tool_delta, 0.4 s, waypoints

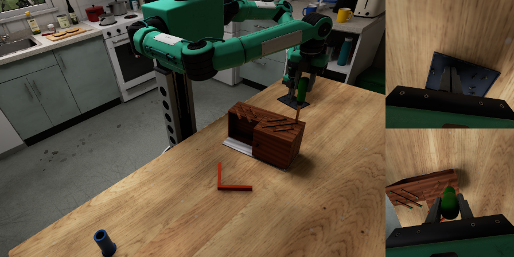R 354 457 779, 0 100 0, 76 0 -65, 34. L 491 769 1210, 0 100 0, 62 0 -78, 2. Base. Camera 1544, -6 61 79, 100 10 0

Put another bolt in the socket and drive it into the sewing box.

R501501503500499500466 L500500493500499500499 B500500500
